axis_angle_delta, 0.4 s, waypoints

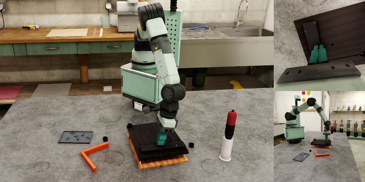R 363 334 75, 15 -13 -98, -64 -77 0, 5. Camera 1141 840 712, -71 -58 -40, -63 78 0

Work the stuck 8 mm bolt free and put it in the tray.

position: 0.0 -0.1 -0.1; rotation: -0.97 -0.20 0.14 0.5; gripper: 2.0
